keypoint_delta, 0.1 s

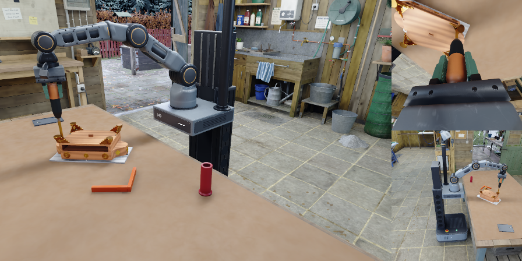R -527 267 958, 0 100 1, -87 1 -49, 34. Base. Camera 549, 1 39 92, 100 -3 0

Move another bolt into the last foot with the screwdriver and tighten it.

R500502500488500493512500507 B500500500
